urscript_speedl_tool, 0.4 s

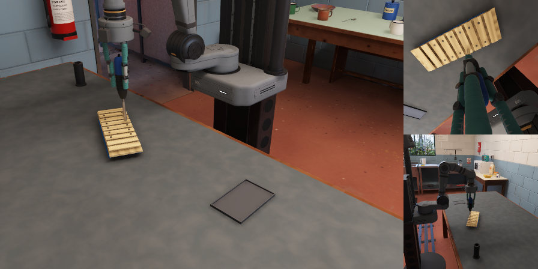R -249 440 1118, 0 100 -1, -62 1 78, 34. Base. Camera 612, 1 49 87, 100 -1 0

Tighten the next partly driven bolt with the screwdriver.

speedl(in_tool([0.000, 0.000, 0.014, 0.00, 0.00, 0.00]), a=5)
rq_move(215)
set_base([0.000, 0.000, 0.000])
